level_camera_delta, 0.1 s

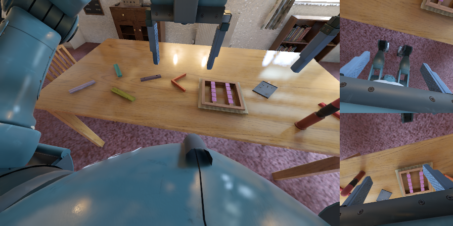R 346 137 225, 0 100 0, -98 0 18, 110. L 29 130 248, 0 100 0, 98 0 -18, 110. Base. Camera 490, 0 80 60, 100 0 0

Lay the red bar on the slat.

R503500500500501500500
